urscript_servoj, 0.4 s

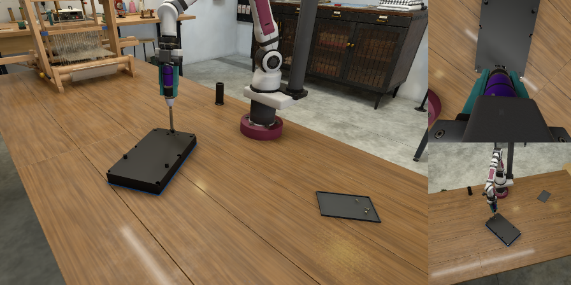R joints 28 12 112 -3 60 -88, 343 -134 210, 17 12 -98, 57 -82 0, 34. Camera 803 615 538, -57 -64 -52, -75 66 1
servoj([0.4944, 0.2103, 1.9466, -0.0464, 1.0536, -1.5272])
rq_move(145)

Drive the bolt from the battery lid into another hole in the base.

servoj([0.3697, 0.3336, 1.7613, -0.1437, 0.9525, -0.8745])
rq_move(254)
